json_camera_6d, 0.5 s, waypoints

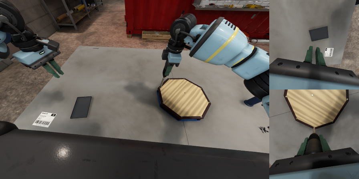R 176 -104 494, 1 58 81, -9 81 -58, 36. L -341 -71 400, 0 59 81, -36 75 -55, 12. Base. Head 5 54. Camera 538, 0 -59 -81
{"right": {"position": [0.176, -0.104, 0.494], "rotation": [0.996, 0.066, -0.056, -0.086, 0.809, -0.582], "gripper": 0.036}, "left": {"position": [-0.341, -0.071, 0.400], "rotation": [0.933, 0.292, -0.211, -0.360, 0.752, -0.551], "gripper": 0.012}, "base": [0.000, 0.000, 0.000], "head": [0.086, 0.944]}

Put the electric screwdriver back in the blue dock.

{"right": {"position": [0.176, -0.134, 0.453], "rotation": [0.996, 0.065, -0.056, -0.085, 0.810, -0.580], "gripper": 0.000}, "left": {"position": [-0.342, -0.071, 0.400], "rotation": [0.933, 0.292, -0.211, -0.360, 0.752, -0.551], "gripper": 0.012}, "base": [0.000, 0.000, 0.000], "head": [0.086, 0.943]}
